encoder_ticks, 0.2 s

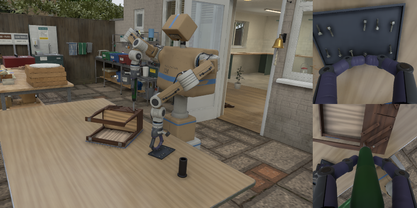R joints 121 -3 -110 92 -69 29 -41, 362 -57 296, 1 -3 -100, -71 -71 1, 22, tips 0 -18 145, 0 21 146. L joints 80 23 -123 84 -52 -6 -11, 379 240 10, 0 0 -100, 95 30 0, 0, tips 0 7 130, 0 -7 130. Torso joints 553. Base. Camera 1124 1257 654, -56 -78 -28, -82 57 4
3428,2019,796,3097,1259,2379,1586,22,0,-18,145,0,21,146,2963,2309,644,2998,1459,1983,1922,0,0,7,130,0,-7,130,553,0,0,2048

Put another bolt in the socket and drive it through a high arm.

3415,2019,790,3101,1265,2367,1588,8,0,8,132,0,-20,124,2964,2309,645,2998,1459,1984,1922,0,0,5,128,0,-2,127,552,0,0,2048
